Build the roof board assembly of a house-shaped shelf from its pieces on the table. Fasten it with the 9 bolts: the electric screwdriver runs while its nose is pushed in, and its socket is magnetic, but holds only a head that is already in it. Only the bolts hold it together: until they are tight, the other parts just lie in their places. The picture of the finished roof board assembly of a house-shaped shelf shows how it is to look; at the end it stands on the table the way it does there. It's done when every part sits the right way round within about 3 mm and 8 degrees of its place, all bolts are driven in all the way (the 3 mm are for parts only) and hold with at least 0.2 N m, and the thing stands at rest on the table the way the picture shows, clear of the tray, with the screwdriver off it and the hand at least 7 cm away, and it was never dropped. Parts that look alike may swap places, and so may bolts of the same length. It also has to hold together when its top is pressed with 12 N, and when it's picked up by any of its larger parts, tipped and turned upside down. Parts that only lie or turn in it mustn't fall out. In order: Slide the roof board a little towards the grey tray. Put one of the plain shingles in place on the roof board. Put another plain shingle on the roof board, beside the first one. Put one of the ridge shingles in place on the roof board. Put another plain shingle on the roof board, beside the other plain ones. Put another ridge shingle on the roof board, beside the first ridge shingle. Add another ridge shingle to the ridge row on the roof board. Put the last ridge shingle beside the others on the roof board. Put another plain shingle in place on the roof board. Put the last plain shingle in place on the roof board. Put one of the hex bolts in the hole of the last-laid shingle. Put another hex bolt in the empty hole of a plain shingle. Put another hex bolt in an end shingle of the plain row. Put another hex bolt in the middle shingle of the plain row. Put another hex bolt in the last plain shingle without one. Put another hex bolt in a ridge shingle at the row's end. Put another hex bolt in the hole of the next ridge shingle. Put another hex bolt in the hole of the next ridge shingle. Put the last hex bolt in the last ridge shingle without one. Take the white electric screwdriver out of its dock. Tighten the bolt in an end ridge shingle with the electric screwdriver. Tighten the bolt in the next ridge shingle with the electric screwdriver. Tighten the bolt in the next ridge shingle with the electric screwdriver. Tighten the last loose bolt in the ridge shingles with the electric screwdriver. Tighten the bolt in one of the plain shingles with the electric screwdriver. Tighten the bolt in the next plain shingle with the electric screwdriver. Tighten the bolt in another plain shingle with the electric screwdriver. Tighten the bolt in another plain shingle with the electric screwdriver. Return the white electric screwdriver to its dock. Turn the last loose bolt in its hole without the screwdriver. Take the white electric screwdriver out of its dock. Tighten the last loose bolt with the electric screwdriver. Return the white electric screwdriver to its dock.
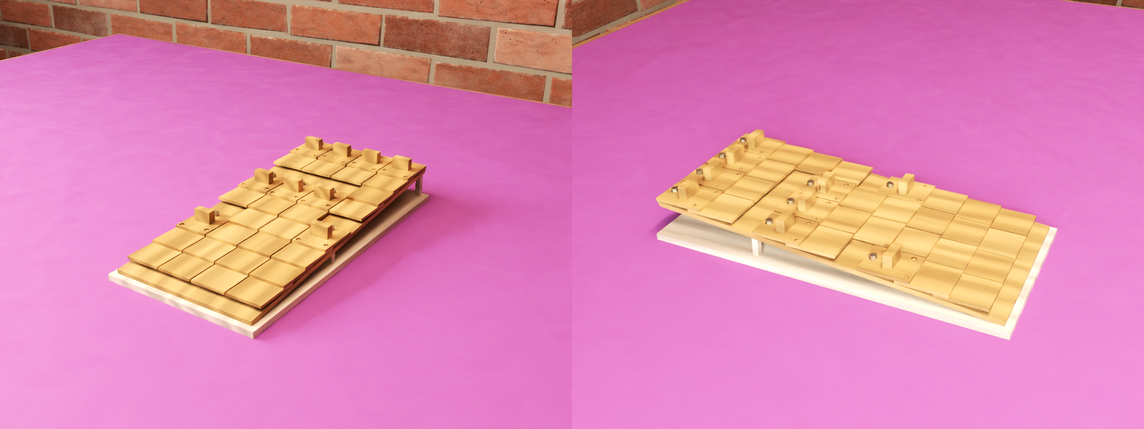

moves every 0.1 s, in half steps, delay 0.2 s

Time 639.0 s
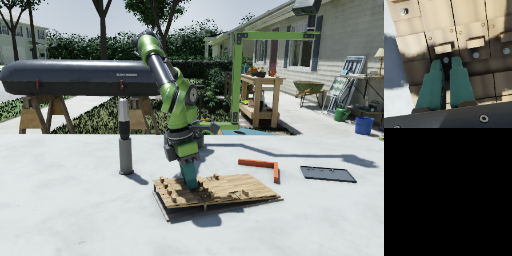C514 R501582426519598507535500406012e465489486

hold
hold
hold
hold
hold
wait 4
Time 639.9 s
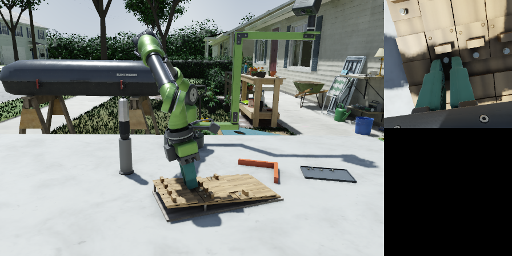C514 R501582426519598507535500406012e465489486

hold
hold
hold
hold
hold
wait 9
